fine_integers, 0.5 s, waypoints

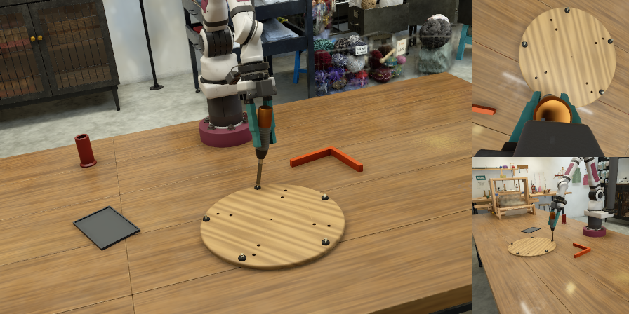R 370 8 139, 33 -2 -94, 33 -93 14, 32. Camera 1395 -280 634, -88 19 -45, 25 96 -10
37004,771,13894,29653,5487,4967,3207

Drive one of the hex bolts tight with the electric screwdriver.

36857,727,13235,29651,5498,4959,0
